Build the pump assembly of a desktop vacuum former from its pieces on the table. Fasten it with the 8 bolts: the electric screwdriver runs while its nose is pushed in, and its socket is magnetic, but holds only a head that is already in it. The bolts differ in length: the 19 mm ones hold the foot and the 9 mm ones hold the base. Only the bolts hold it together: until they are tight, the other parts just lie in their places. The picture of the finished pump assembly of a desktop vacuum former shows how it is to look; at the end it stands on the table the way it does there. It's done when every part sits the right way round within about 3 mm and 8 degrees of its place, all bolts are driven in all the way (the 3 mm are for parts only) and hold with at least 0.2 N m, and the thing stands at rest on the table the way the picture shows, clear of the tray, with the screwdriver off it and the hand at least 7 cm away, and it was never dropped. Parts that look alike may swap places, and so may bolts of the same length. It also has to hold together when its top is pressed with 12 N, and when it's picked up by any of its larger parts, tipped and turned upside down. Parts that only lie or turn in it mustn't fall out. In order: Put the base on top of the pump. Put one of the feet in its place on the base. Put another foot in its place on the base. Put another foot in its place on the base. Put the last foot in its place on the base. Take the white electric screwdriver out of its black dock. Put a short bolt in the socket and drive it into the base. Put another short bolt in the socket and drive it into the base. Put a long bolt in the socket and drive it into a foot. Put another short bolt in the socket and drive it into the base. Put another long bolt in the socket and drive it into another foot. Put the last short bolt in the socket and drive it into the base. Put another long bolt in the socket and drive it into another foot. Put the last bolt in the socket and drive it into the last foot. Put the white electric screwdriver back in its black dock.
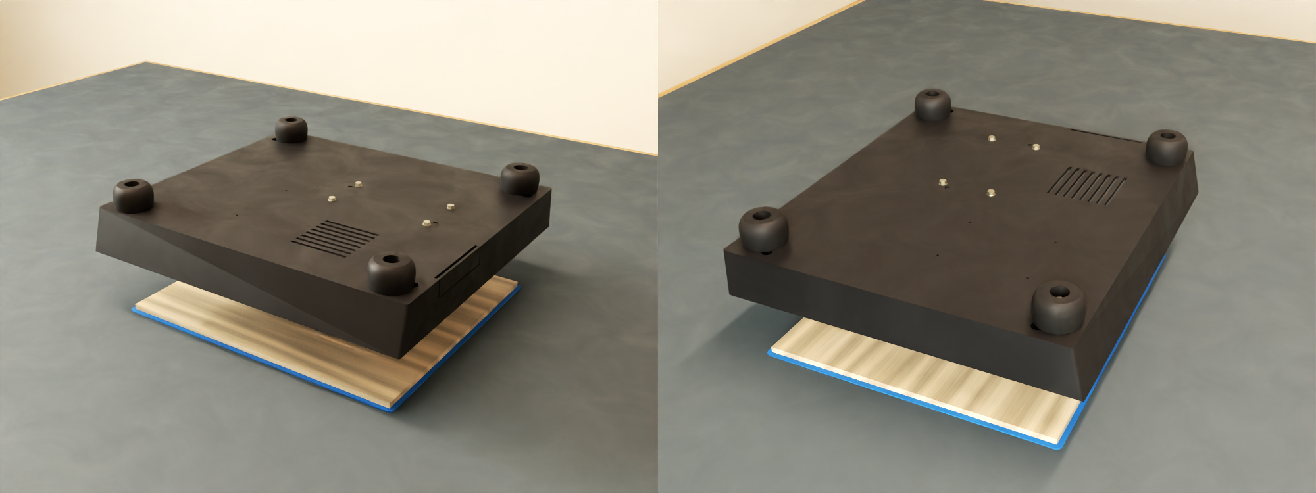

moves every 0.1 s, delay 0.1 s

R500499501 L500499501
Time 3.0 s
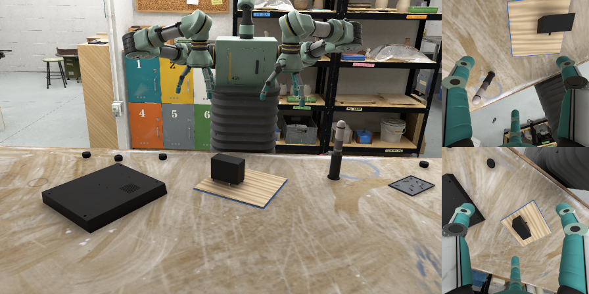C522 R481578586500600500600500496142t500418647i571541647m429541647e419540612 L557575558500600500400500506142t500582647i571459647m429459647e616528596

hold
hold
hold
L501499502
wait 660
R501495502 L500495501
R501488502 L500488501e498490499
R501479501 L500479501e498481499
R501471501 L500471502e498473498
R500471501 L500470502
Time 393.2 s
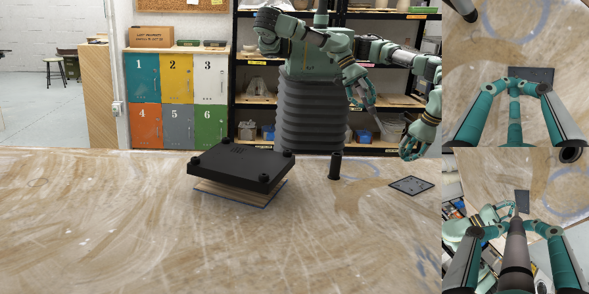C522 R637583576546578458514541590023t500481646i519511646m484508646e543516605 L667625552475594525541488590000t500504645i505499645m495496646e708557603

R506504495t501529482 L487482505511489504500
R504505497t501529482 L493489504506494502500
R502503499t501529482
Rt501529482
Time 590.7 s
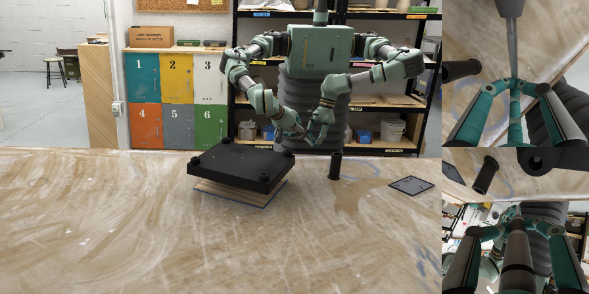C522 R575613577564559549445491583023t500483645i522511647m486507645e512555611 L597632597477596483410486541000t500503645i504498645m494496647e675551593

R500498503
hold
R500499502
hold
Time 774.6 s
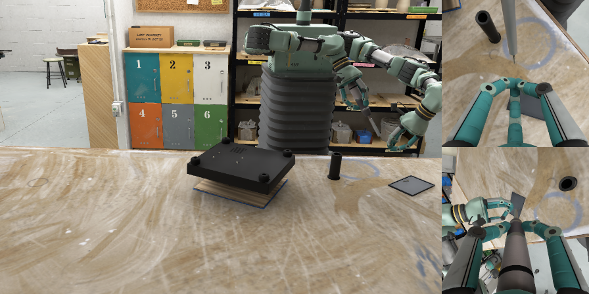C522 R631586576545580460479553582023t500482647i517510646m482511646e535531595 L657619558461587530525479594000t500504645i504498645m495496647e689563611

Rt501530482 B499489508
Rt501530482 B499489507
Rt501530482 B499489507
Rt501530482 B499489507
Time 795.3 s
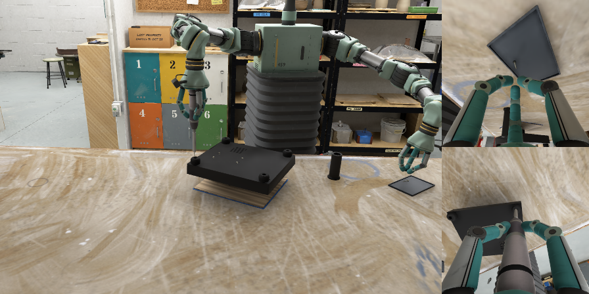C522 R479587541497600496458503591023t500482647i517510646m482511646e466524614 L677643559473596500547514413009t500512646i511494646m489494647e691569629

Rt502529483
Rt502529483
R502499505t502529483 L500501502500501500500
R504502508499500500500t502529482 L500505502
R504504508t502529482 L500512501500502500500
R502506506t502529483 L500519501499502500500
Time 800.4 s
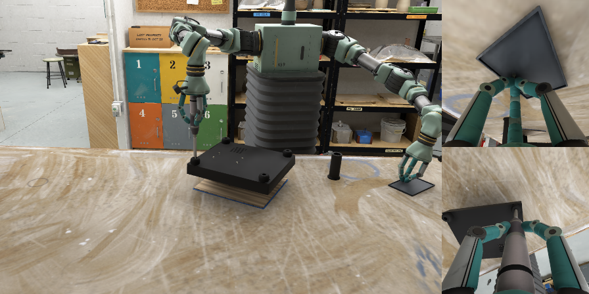C522 R479592542497600495458504591023t500482647i517510646m482511646e464526615 L677653559473596500544513411000t500505646i506496646m494496647e685575626

Rt502529482 Li465520463
Rt502529482 L500498503t500471477m539524459
Rt502529482 L500494503
Rt502529482 L500489503
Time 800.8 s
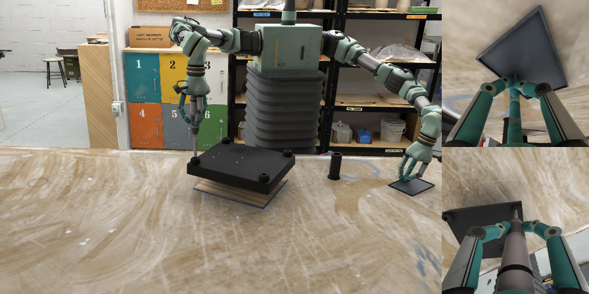C522 R480592542497600495458504591023t500482647i517510646m482511646e464526615 L677653559473596500544513411000t500503645i504498645m495495647e685575626

Rt502529482 L501484503
Rt502529482 L500478503
Rt502529482 L500474502
Rt502529483 L500474502
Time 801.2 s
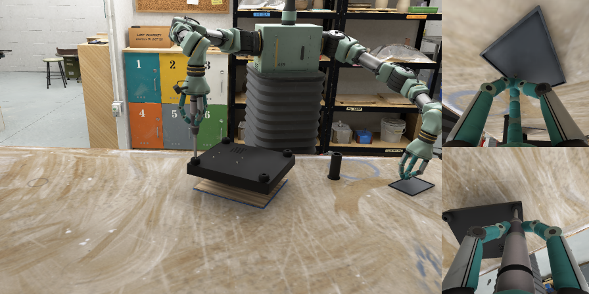C522 R480592542497600495458504591023t500482647i517510646m482511646e464526615 L677649559473596501544513411000t500503645i504498645m495496647e688573627

Rt502529483 L500479502
Rt502529482 L500486502
Rt502529482
Rt502529482
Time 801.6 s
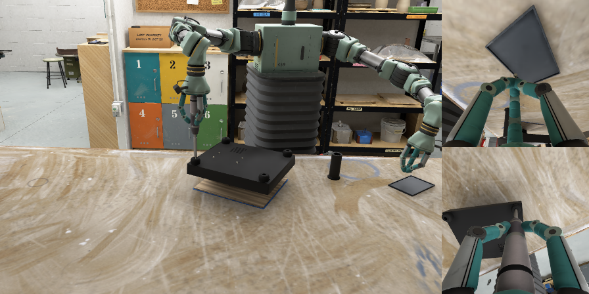C522 R480592542497600495458504591023t500482647i517510646m482511646e464526615 L677643559473596500545513411000t500503645i504498645m495496647e690569628

Rt502529483
Rt502529483
Rt502529483
Rt502529482
Rt502529482
Rt502529483
Rt502529483
Rt502529483
Rt502529483
Rt502529483
Rt502529483i461480465
Rt502529483
Rt502529483
Rt502529483
Rt502529483
Rt502528483
Rt502528483
Rt502529483
Rt502529482
Rt502529482
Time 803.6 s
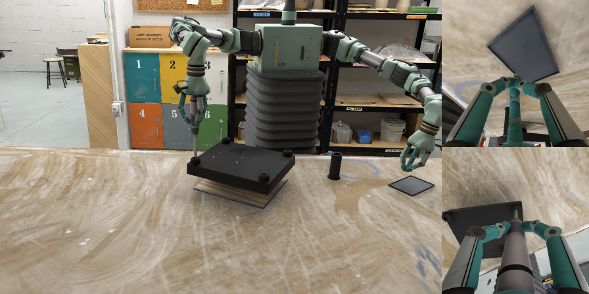C522 R480592542497600495458504591023t500482647i517510646m482510646e464526615 L677642559473596501545513411000t500503645i504498645m495496647e691569628

Rt502528483
Rt502528483
Rt502528483
Rt502529482
Rt502529482
Rt502529483
Rt502528483
Rt502528483
Rt502528483
Rt502529483
Rt502529482i461479464
Rt502529483
Rt502528483
Rt502528483
Rt502529483i461480465
Rt502529483
Rt502529483
Rt502528483
Rt502528483
R501498503t502528483
R501499503t502529483
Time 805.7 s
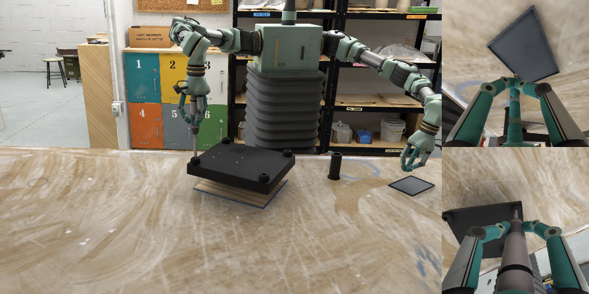C522 R480592542497600495458504591023t500482647i517510646m482510646e464526615 L677642559473596501545513411000t500503645i504498645m495496647e691569629

R501500503t502529483
R501500502t502528483
Rt502528483
R500499501t502528483
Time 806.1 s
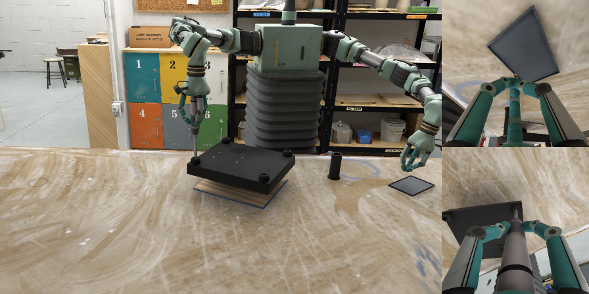C522 R480593542497600495458504591023t500482647i517510646m482510646e464527615 L677642559473596501545513411000t500503645i504498645m495496647e691569629

R500499501t502529483
R500500501t502529483
R501501502t502528483
R501502502t502528483
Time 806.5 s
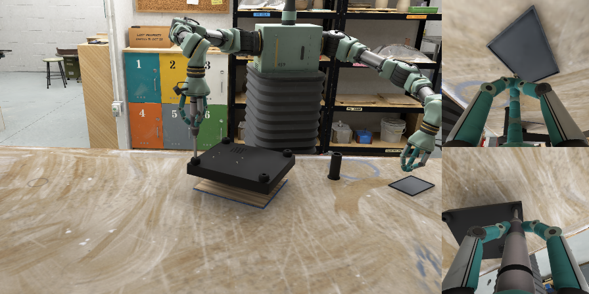C522 R480594542497600495458504591023t500482647i517510646m482511646e464527615 L677642559473596501545513411000t500503645i504498645m495496647e691569629

R501503502t502528483
R500503502t502528483
R500505501t502528483
R500505501t502528483
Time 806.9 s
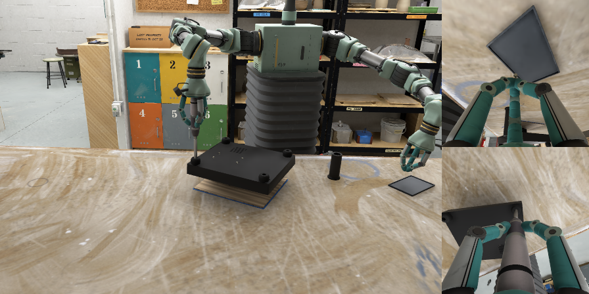C522 R480594542497600495458504591023t500482647i517510646m482510646e464527615 L677642559473596501545513411000t500503645i504498645m495496647e691569628

R500505501t502528483
Rt502528483
Rt502528483
Rt502528483
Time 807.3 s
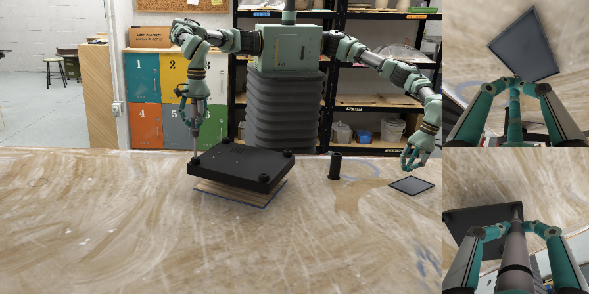C522 R480595542497600495458504591023t500482647i517510646m482511646e464528614 L677642559473596501544513411000t500503645i504498645m495496647e690569628

Rt502528483m539480469
Rt502528483
Rt502528483
Rt502528483
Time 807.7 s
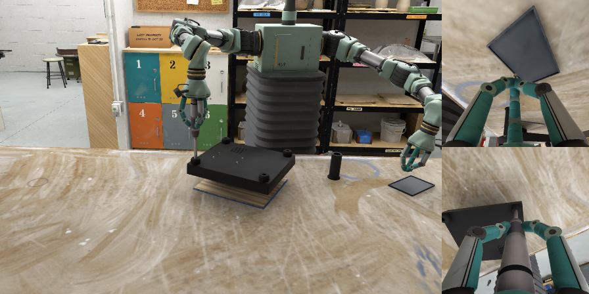C522 R480595542497600495458504591023t500482647i517510646m482511646e464528614 L677642559473596501545513411000t500503645i504498645m495496647e690569628

Rt502528483
Rt502528483
Rt502528483
Rt502528483
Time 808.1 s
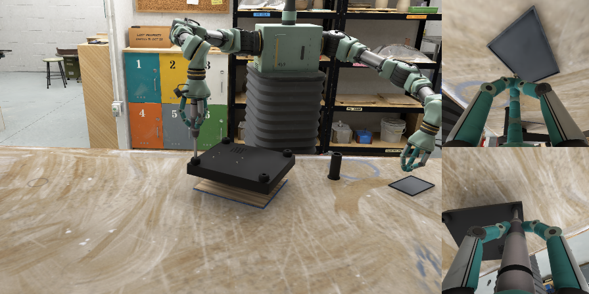C522 R480595542497600495458504591023t500482647i517510646m482511646e464528614 L677642559473596501544513411000t500503645i504498645m495496647e690569628

Rt502528483
Rt502528483
Rt502528483
Rt502528483
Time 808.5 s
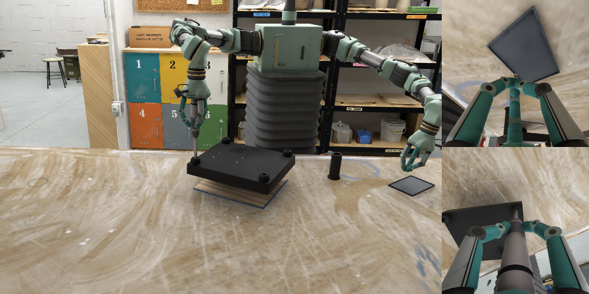C522 R480595542497600495458504591023t500482647i517510646m482511646e464528614 L677642559473596501544513411000t500503645i504498645m495496647e690569628

Rt502528483
Rt502528483
Rt502528483
Rt502528483
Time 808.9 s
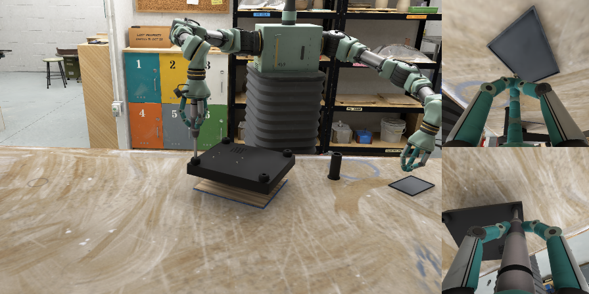C522 R480595542497600495458504591023t500482647i517510646m482511646e464528614 L677642559473596501545513411000t500503645i504498645m495496647e690569628

Rt502528483
Rt502528483
Rt502528483
Rt502528483
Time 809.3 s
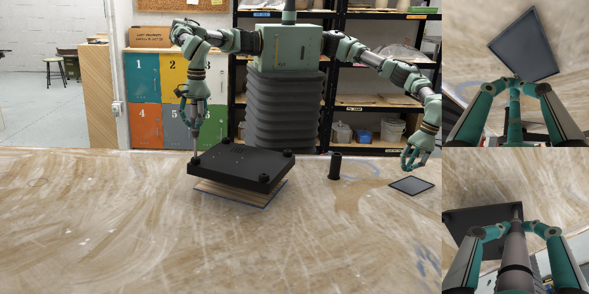C522 R480595542497600495458504591023t500482647i517510646m482511646e464528614 L677642559473596501545513411000t500503645i504498645m495496647e690569628

Rt502528483
Rt502528483
Rt502528483
Rt502528483
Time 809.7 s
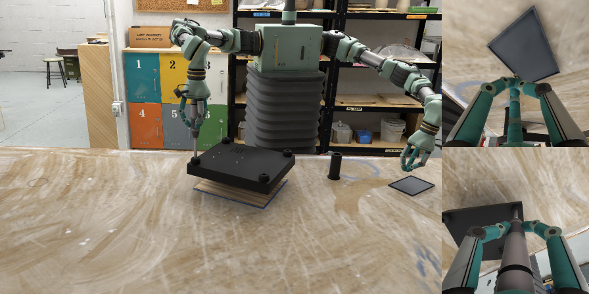C522 R480595542497600495458504591023t500482647i517510646m482511646e464528614 L677642559473596501545513411000t500503645i504498645m495496647e690569628

Rt502528483
Rt502528483
Rt502528483
Rt502528483
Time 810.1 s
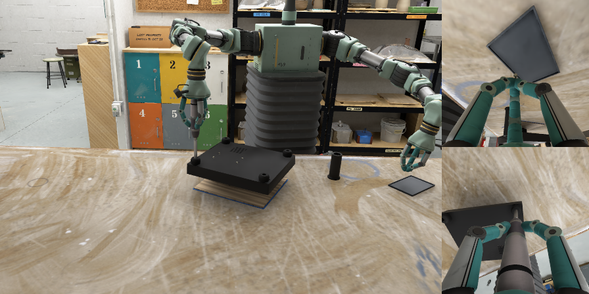C522 R480595542497600495458504591023t500482647i517510646m482511646e464528614 L677642559473596501545513411000t500503645i504498645m495496647e690569628

Rt502528483
Rt502528483
R500502502t502528483
R500506502t502528483
R500511502t502528483
R499515502t502528483
R499517502t502528483
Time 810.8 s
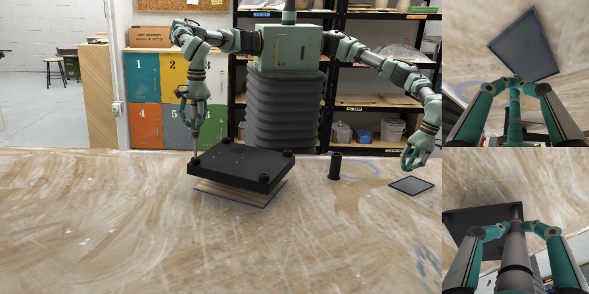C522 R480596542497600495458504591023t500482647i517510646m482511646e464528614 L677642559473596501545513411000t500503645i504498645m495496647e690569628

R499520502500500500500t500532479i464478469m539477468
R498523501
R497524501m538477468
R496525501t500531479
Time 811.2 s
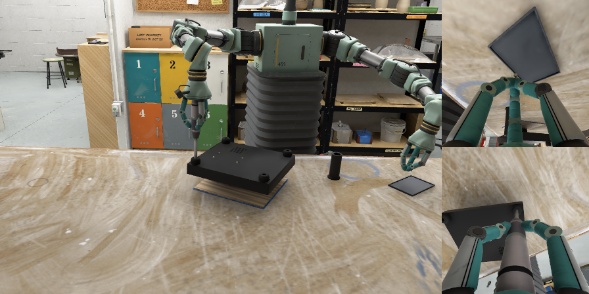C522 R481596542497600493458505591023t500483646i518510646m483511646e464529614 L677642560472596500544513411000t500503645i504498645m495496647e690569628

hold
hold
hold
R495525502
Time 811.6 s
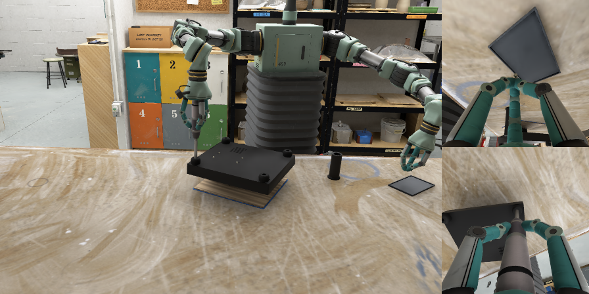C522 R481597542497600494458505591023t500483646i518510646m483512646e464529613 L677642560472596500544513411000t500503645i504498645m495496647e690569628

R496525502
hold
R496525502
hold
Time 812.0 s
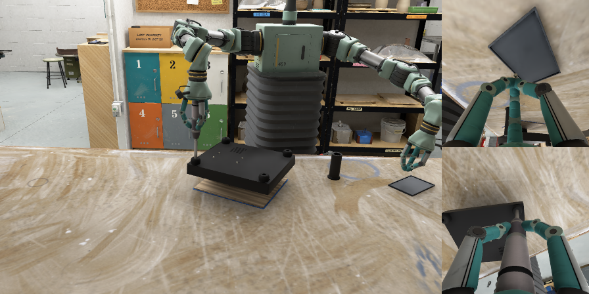C522 R481597542497600494458504591023t500483646i518510646m483512646e465530613 L677642560472596500544513411000t500503645i504498645m495496647e690569628

hold
hold
R496525502
hold
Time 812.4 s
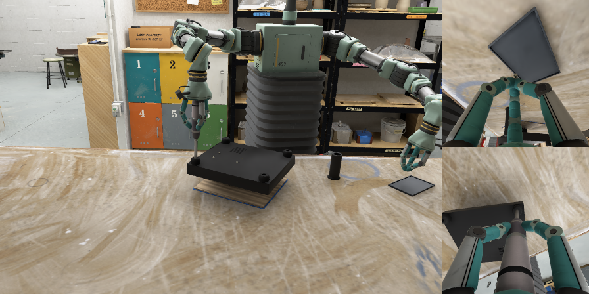C522 R481597542497600494458504591023t500483646i518510646m483512646e465530613 L677642560472596500544513411000t500503645i504498645m495496647e690569628

hold
hold
R495525502
hold
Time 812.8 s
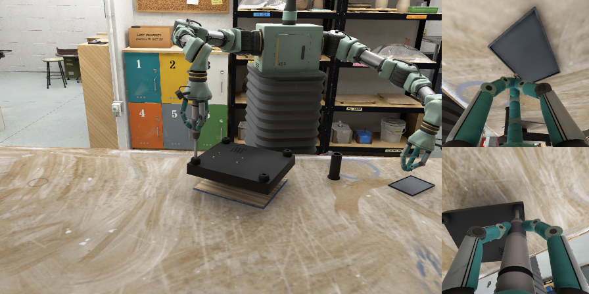C522 R481597542497600494458504591023t500483646i518510646m483512646e465530613 L677642560472596500544513411000t500503645i504498645m495496647e690569628

hold
hold
hold
hold
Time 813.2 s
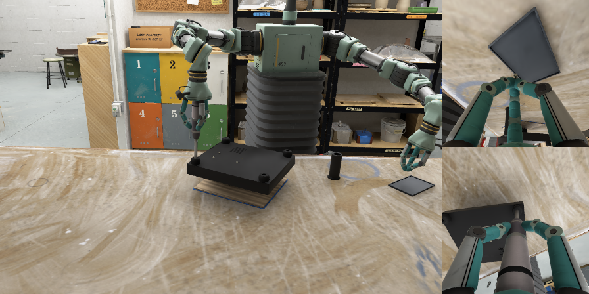C522 R481597542497600494458504591023t500483646i518510646m483512646e465530613 L677642560472596500544513411000t500503645i504498645m495496647e690569628

hold
hold
hold
hold
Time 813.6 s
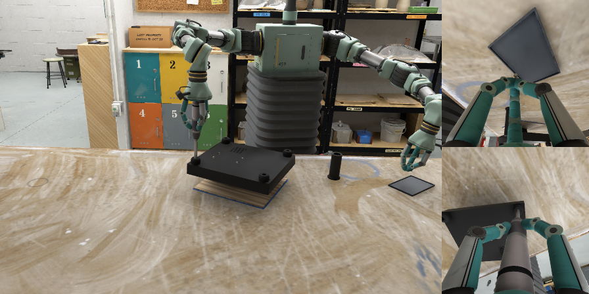C522 R481597542498600494458505591023t500483646i520508646m485514646e464530613 L677642560472596500544513411000t500503645i504498645m495496647e690569628

hold
hold
hold
L498499499
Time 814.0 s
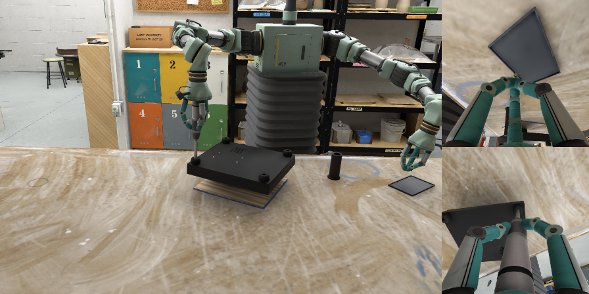C522 R481597542498600494458505591023t500483646i520508646m485514646e464530613 L677642560472596500544513411000t500503645i504498645m495496647e690569628

hold
hold
hold
Rt500521488i471486482m525482482
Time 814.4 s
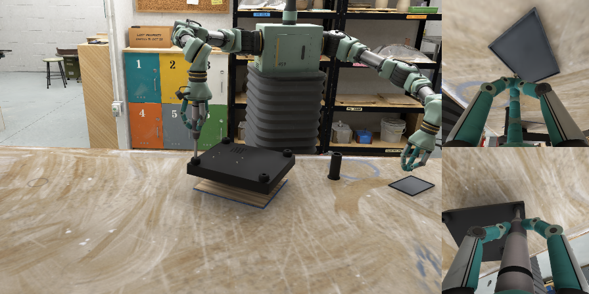C522 R481597542498600494458505591023t500483646i520508646m485514646e464530613 L677642560472596500545513411000t500503645i504498645m495496647e690569628

R494523502t500505498i492496497m507495497
Rt500499500i501500500m499500500
R494522502t500498500i501501500m498501500
R494522502501500501500t500497500i502501500m498501500
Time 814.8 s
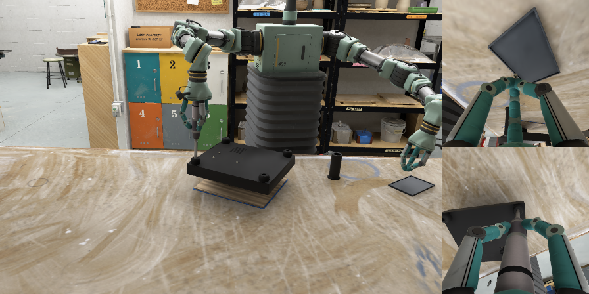C522 R481597542498600494458505591026t500482646i522508646m484515646e464530613 L677642560472596500544513411000t500503645i504498645m495496647e690569628

R494522503502500502500t500494500i503502500m496501500
R494522504t500490500i506506500m491502500
R493522505503500503500i504505500m491501500
Rt500504500i495501500m501495500
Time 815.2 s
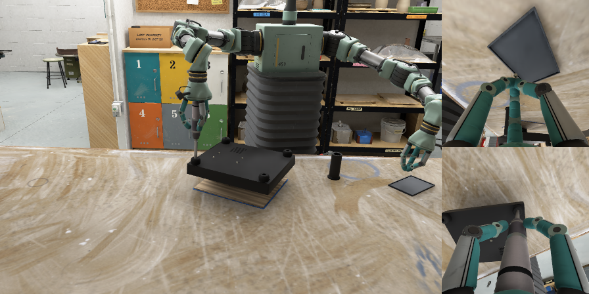C522 R481597542497600494458504591036t500475646i525511646m480516646e465530613 L677642560472596500544513411000t500503645i504498645m495496647e690569628

R493521504503500502500t500504500i495500500m502496500
R494520503t500504500i496499500
Rt500504500i496498500m504497500
hold
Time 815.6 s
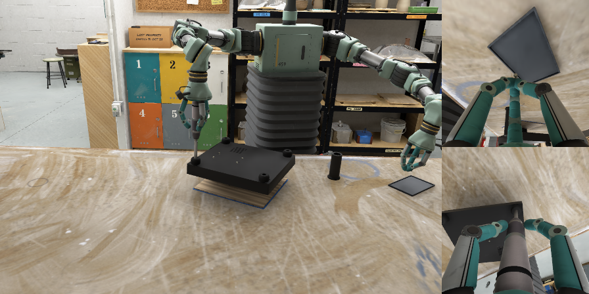C522 R481597543495600495458503591034t500476646i522513646m478513646e465529613 L677642560472596500544513411000t500503645i504498645m495496647e690569628

Rt500504500i496498500m504498500
Rt500499500i496498500m500500501
Ri499499500
Rt500510496i489493494m512493494
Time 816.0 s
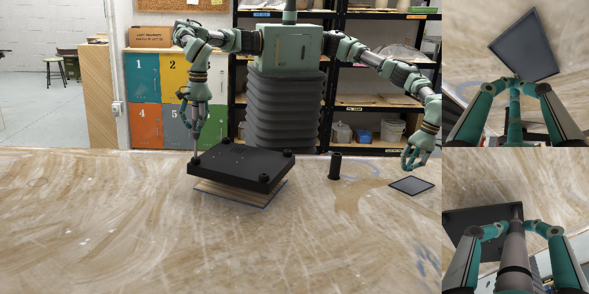C522 R481597542496600495458503591029t500478647i519511647m480512647e465529613 L677642560472596500544513411000t500503645i504498645m495496647e690569628

Rt500523489i474485484m527484483
Rt500532480i464479470m538478469
Rt500532479i464479469m537478468
Rt500531480
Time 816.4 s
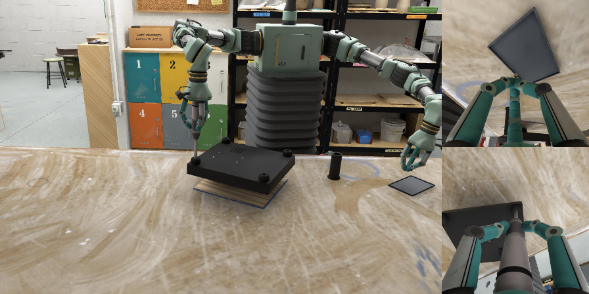C522 R481597542495600495458503591024t500480646i517510646m482510646e465529613 L677642560472596500544513411000t500503645i504498645m495496647e690569628

Ri464479470m537479469
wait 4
R495517503
R494513503
R494506503
R495497504
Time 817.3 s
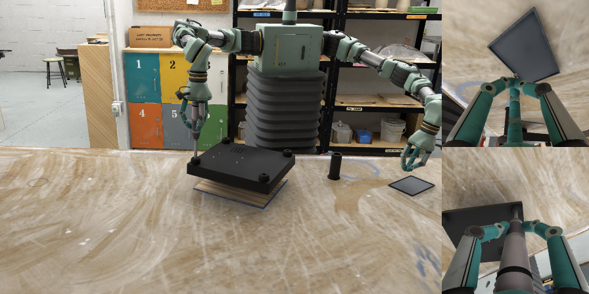C522 R481597542496600495458502591024t500481646i517510646m482510646e465529613 L677642559473596500544513411000t500503645i504498645m495496647e690569628

R495488504
R496477504
R497470504
R499467504i466479470
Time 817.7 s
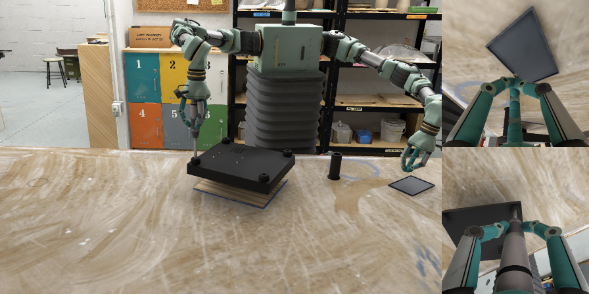C522 R480594542496600496458502591024t500480646i516510646m481509646e464528614 L677642559473596501545513411000t500503645i504498645m495496647e690569628

R500474504
hold
R501492501501501501500
hold
